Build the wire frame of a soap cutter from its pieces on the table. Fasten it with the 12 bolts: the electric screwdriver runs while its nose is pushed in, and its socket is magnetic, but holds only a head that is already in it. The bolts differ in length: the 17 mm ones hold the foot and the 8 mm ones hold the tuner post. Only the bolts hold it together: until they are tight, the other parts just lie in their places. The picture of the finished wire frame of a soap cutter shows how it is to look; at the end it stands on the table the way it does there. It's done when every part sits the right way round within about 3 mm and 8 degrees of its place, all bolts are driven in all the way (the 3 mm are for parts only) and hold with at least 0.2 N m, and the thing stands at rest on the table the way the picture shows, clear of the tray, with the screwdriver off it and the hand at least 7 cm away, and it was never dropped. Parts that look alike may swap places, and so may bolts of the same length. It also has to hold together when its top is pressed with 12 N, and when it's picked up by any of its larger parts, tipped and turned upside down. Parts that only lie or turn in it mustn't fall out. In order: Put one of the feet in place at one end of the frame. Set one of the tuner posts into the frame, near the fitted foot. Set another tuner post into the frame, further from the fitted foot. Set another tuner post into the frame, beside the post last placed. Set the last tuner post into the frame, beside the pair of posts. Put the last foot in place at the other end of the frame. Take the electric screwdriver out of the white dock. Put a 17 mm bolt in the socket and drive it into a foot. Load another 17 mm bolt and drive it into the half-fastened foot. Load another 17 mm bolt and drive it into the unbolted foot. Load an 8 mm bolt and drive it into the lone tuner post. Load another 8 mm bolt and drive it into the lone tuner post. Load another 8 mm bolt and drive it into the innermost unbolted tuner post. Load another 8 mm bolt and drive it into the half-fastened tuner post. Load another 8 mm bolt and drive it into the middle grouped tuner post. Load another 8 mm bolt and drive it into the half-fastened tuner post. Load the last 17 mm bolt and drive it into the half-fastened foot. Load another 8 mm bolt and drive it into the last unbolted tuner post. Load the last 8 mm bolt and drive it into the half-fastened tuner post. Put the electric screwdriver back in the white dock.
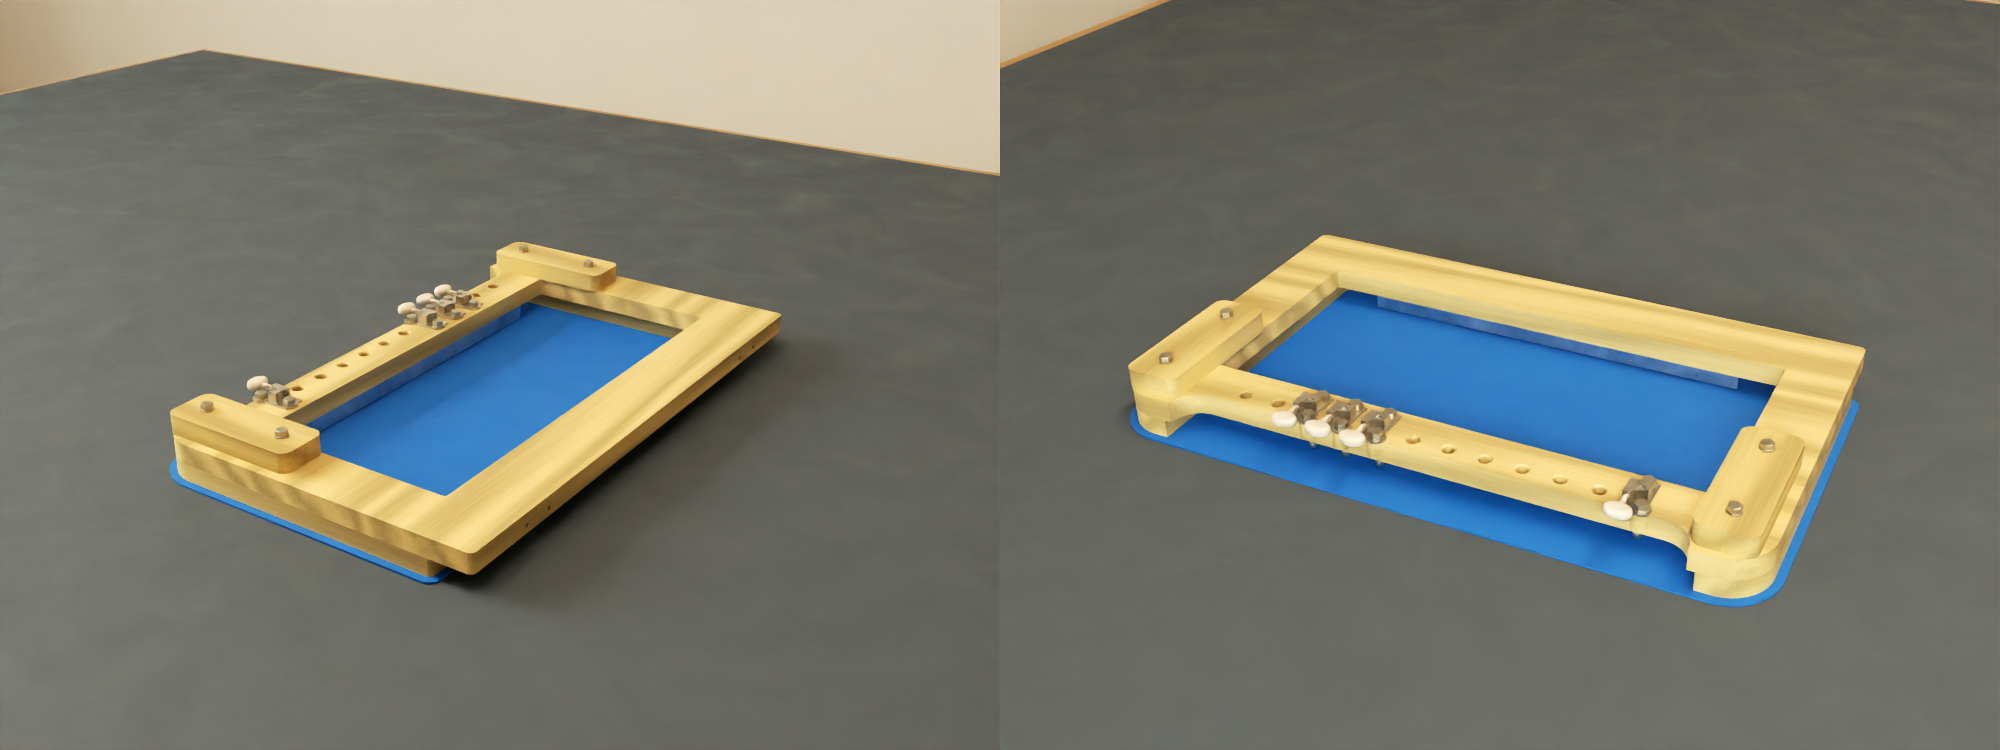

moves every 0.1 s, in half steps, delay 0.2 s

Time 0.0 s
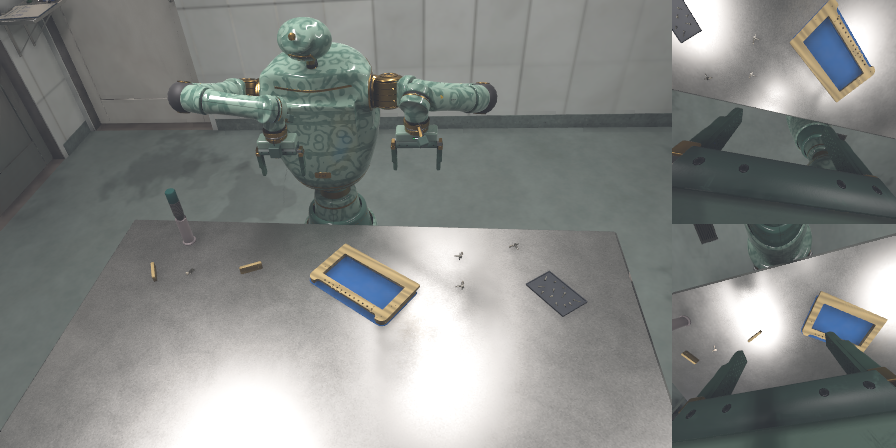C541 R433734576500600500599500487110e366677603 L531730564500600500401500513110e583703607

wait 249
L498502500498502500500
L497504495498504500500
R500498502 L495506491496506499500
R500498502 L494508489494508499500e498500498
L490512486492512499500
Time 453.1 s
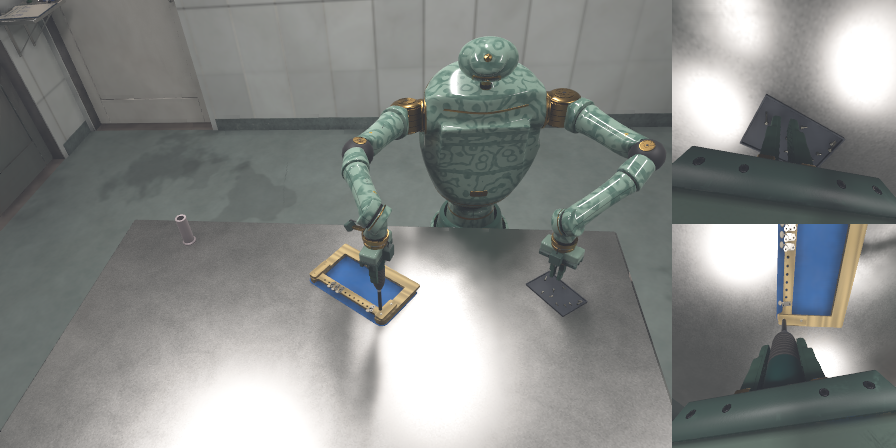C541 R498770499499600501544500590036e490717571 L631812525501600500574499432011e689731560

hold
hold
hold
hold
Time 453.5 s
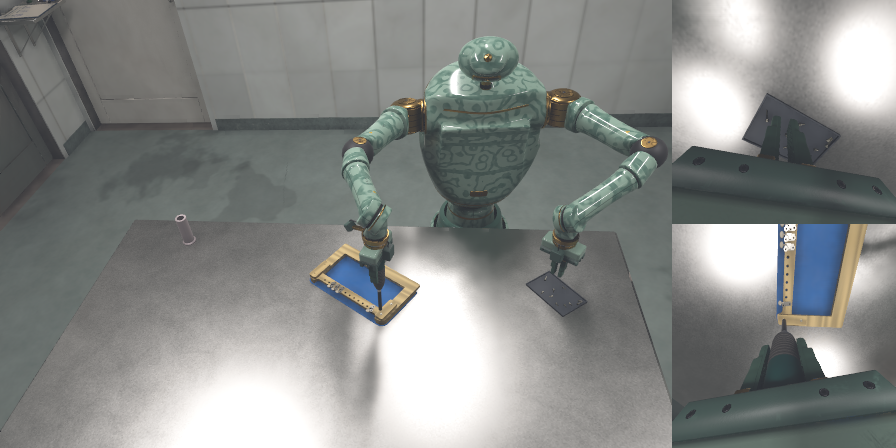C541 R498770499499600501544500590036e490717571 L631809525501600500574499432011e690730560

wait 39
L498500502
L494502501500496500500
L487506502500490500500
L479512503500484500500
L475516502500480500500
L473520504500480500500
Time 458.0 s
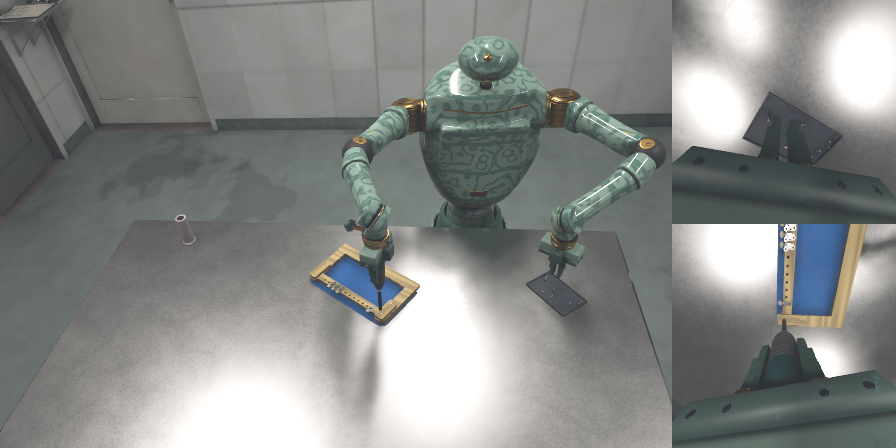C541 R498770499499600501544500590036e490717571 L630810525501600500576500435011e689731560

L477520502500482500500
L484518501498488500500
L492514501498494502500
L498512502
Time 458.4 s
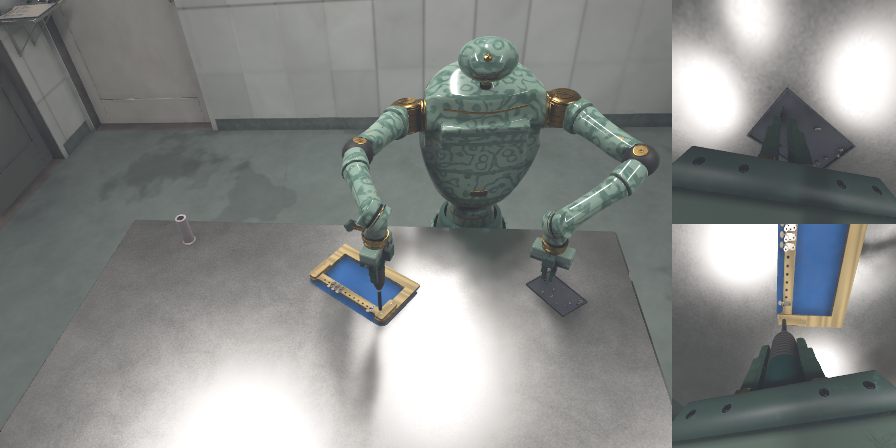C541 R498770499499600501544500590036e490717571 L624814526501600501584500446011e684734557

L500508500500498500500
L500506500
hold
hold
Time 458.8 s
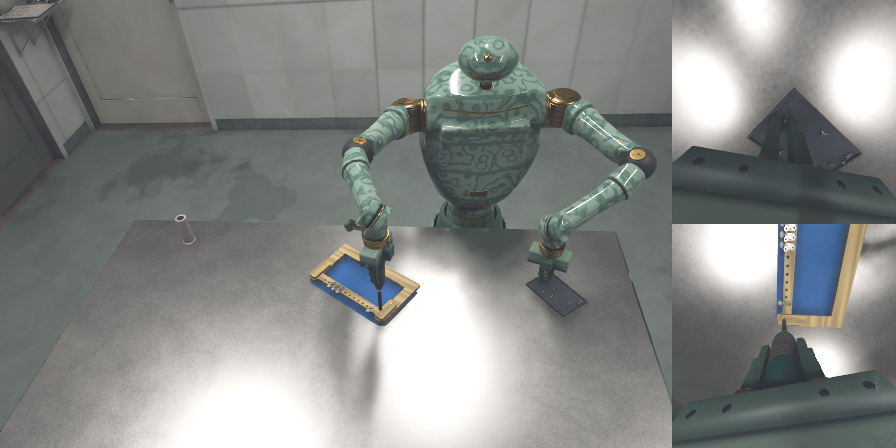C541 R498770499499600501544500590036e490717571 L623817525501600500586499449011e683736557

hold
hold
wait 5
L502500502500500500497
hold
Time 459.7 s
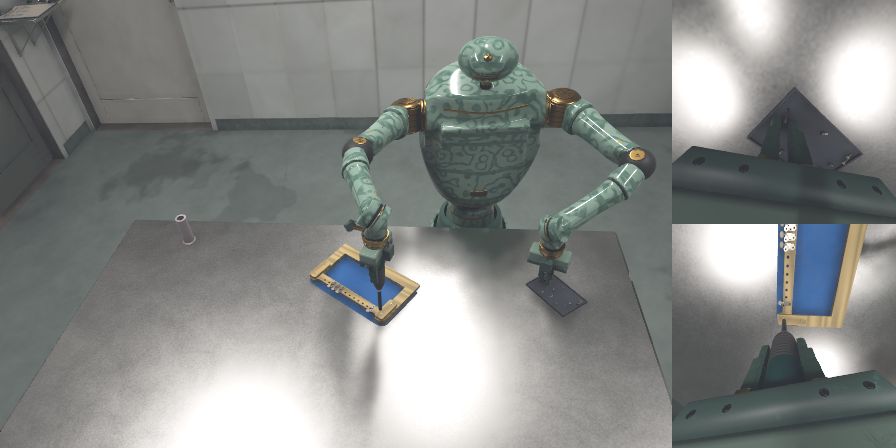C541 R498770499499600501544500590036e490717571 L623817525501600500586499449011e683737557

L502500502500500500497
L500500500500500500497
hold
hold
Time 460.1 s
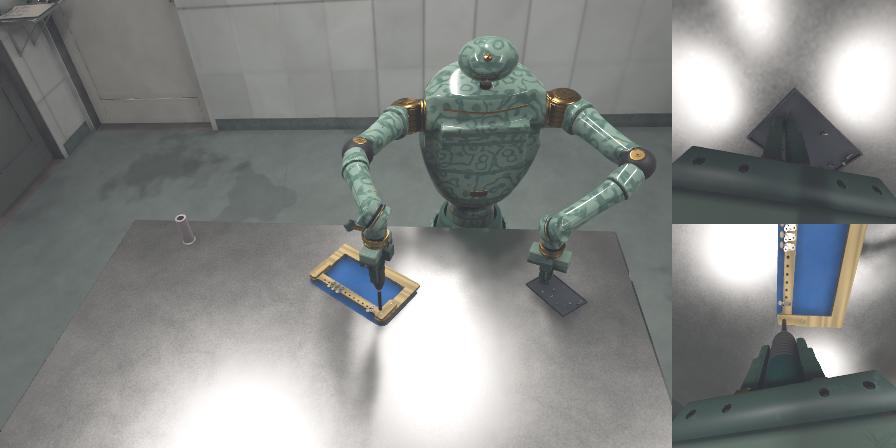C541 R498770499499600501544500590036e490717571 L623817525500600500586500449007e683737557

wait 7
L502500498
L503500496
L501500492
L502500488
L502498488
L502498488
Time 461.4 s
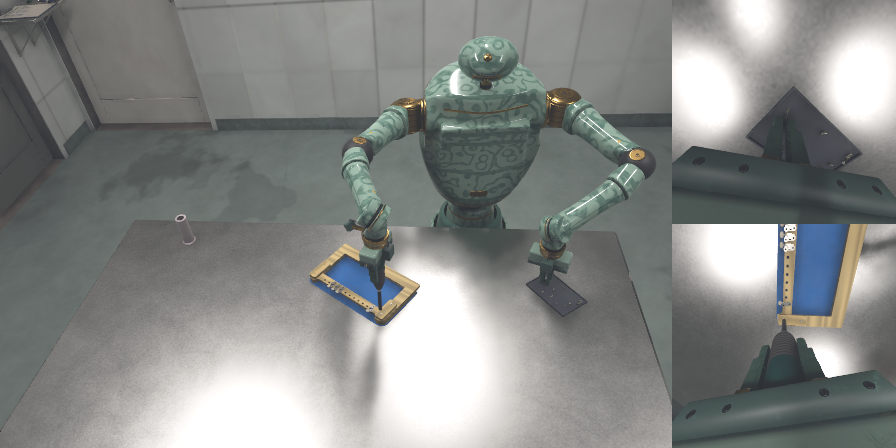C541 R498770499499600501544500590036e490717571 L623817525500600500586500449006e683737557

L501498492
hold
hold
L502498500500500500505
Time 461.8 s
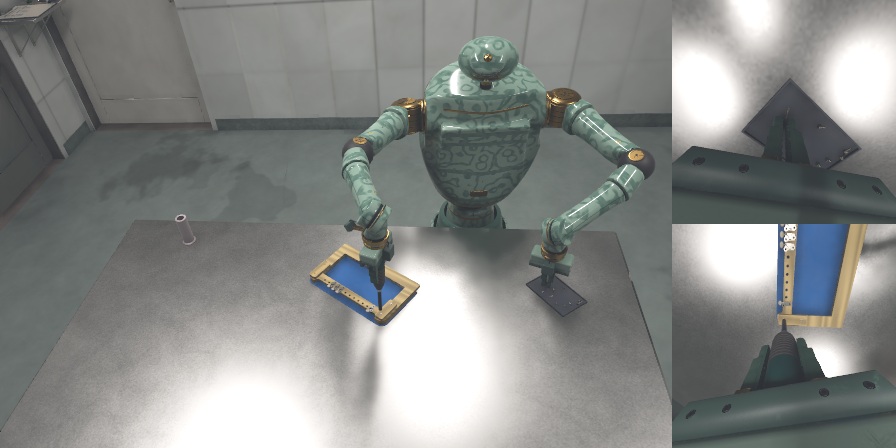C541 R498770499499600501544500590036e490717571 L624817522501600500586500449006e682737557

hold
hold
L500498502
hold
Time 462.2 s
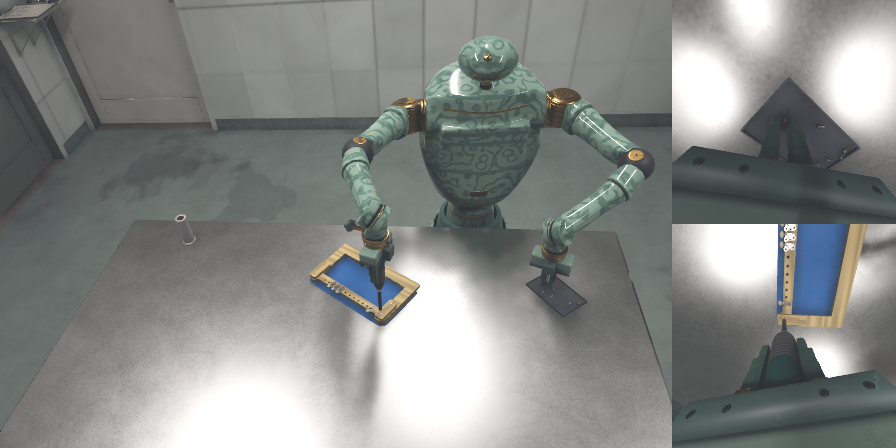C541 R498770499499600501544500590036e490717571 L624817522501600500586500449011e682737557

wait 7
L501498504
L505498509
L506498511
L508500515
L507500517
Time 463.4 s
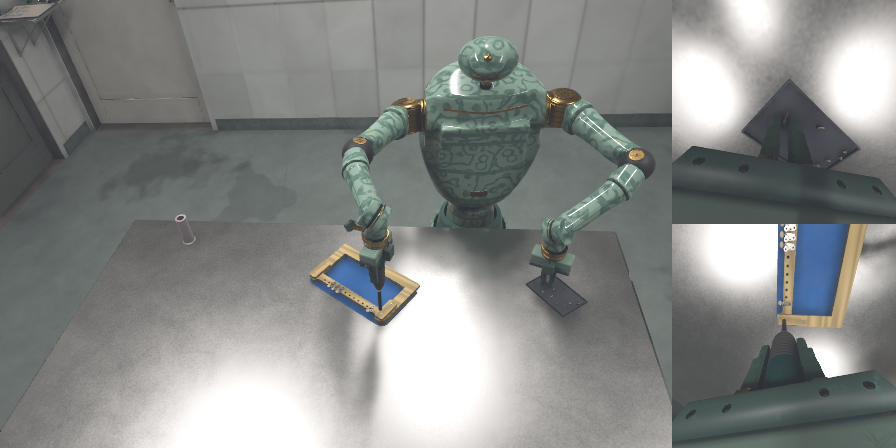C541 R498770499499600501544500590036e490717571 L624817523501600500586500449011e682737557

L509500516
L506500511
L505500507
hold
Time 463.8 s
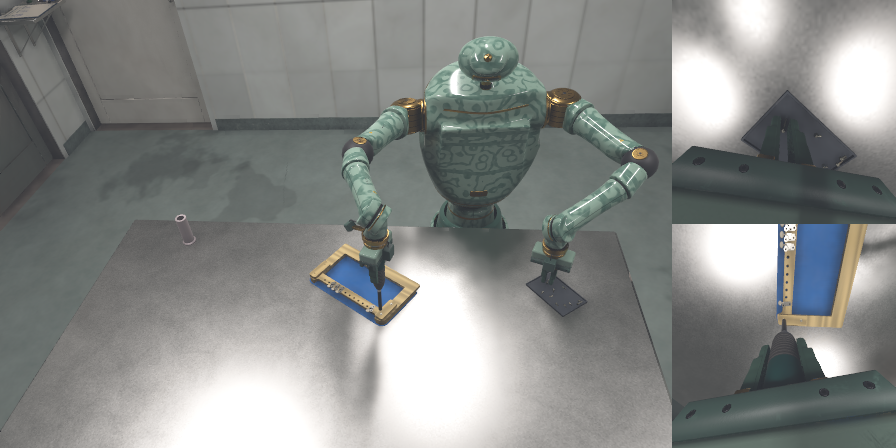C541 R498770499499600501544500590036e490717571 L626817526501600500586500449011e685736558

hold
hold
L500500502500500500496
hold
hold
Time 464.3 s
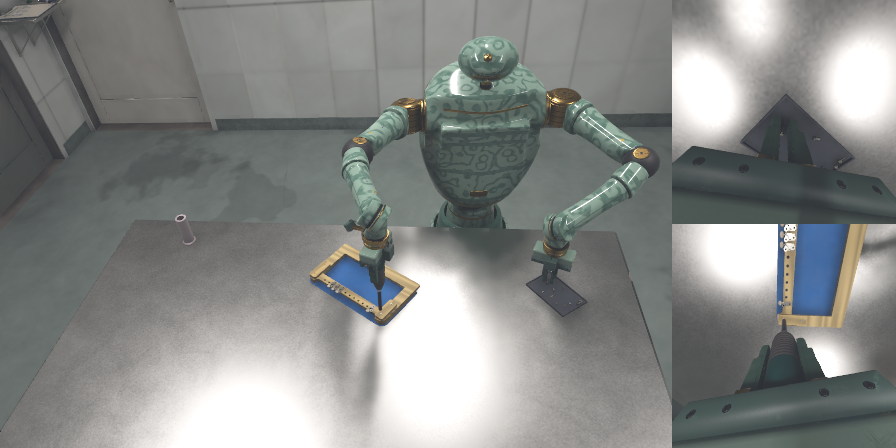C541 R498770499499600501544500590036e490717571 L626817526500600500586500449011e686736558

L502500502500502500497
hold
hold
hold
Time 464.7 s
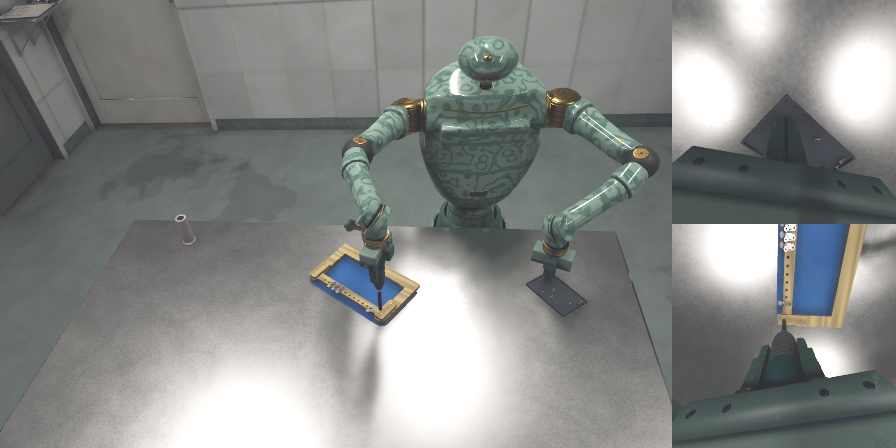C541 R498770499499600501544500590036e490717571 L626817527500600500586500449002e686736558

hold
L502500500500498500504
hold
hold
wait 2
